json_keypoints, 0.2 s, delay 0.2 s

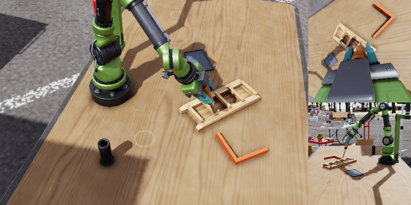R 390 -92 181, 56 27 -78, 3 -95 -31, 39. Camera 374 -795 888, -16 65 -74, 97 24 1
{"arm": {"points": [323.2, -124.4, 275.2, 389.5, -63.7, 190.4, 391.3, -119.5, 172.2]}}

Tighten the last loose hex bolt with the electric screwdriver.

{"arm": {"points": [350.0, -90.8, 316.0, 395.8, -62.3, 206.0, 390.8, -110.9, 202.3]}}
